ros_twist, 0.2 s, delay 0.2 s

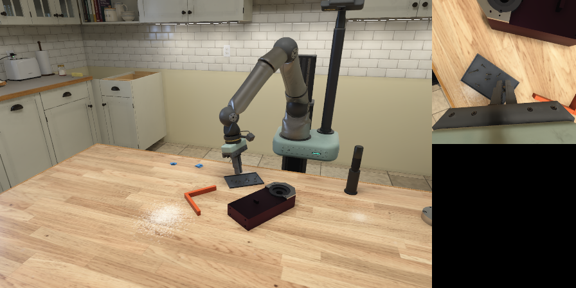R 530 -176 67, 6 20 -98, 96 -29 0, 6. Base. Camera 1518 95 608, -87 -32 -38, -34 94 -2

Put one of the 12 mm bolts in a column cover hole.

twist: {linear: {x: 0.191, y: 0.043, z: 0.050}, angular: {x: 0.93, y: -0.32, z: -0.15}}
gripper: {position: 0.000}
cmd_vel: {linear: {x: 0.000, y: 0.000}, angular: {z: 0.00}}
